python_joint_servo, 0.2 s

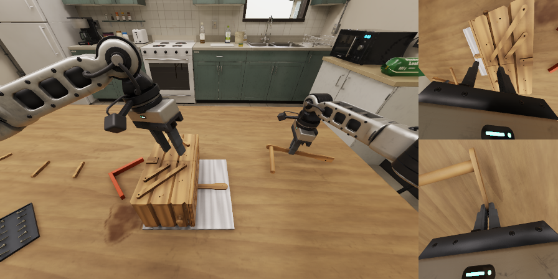R joints 76 35 -77 47 -99 85 -64, 587 -325 57, 1 5 -100, 97 -25 0, 5. L joints 86 41 -69 109 -81 93 -139, 406 99 225, -1 -27 -96, 47 85 -25, 41. Torso joints 353. Base. Camera 126 2 477, 78 2 -62, 2 -100 0
right.servo_j([1.332, 0.604, -1.347, 0.821, -1.725, 1.481, -1.120])
right.gripper.move(0.005)
left.servo_j([1.496, 0.710, -1.207, 1.905, -1.411, 1.632, -2.423])
left.gripper.move(0.041)
torso.move(0.353)
base.move(0.000, 0.000, 0.000)

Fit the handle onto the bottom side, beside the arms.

right.servo_j([1.340, 0.694, -1.342, 1.058, -1.643, 1.500, -1.171])
right.gripper.move(0.000)
left.servo_j([1.460, 0.672, -1.144, 1.757, -1.356, 1.515, -2.340])
